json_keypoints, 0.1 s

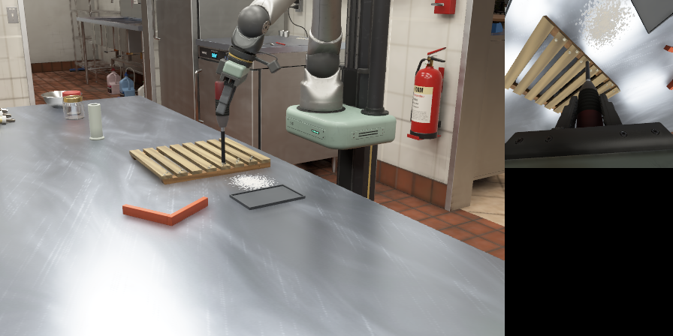R 540 276 178, 28 -21 -94, 62 78 1, 35. Base. Camera 1147 1540 455, -46 -84 -30, -88 48 0
{"arm": {"points": [506.2, 301.4, 290.2, 522.4, 254.7, 177.4, 556.8, 297.8, 178.0]}, "base": [0.0, 0.0, 0.000]}

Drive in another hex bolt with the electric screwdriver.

{"arm": {"points": [507.0, 301.1, 286.3, 526.5, 258.2, 173.7, 554.8, 293.7, 174.2]}, "base": [0.0, 0.1, 0.000]}
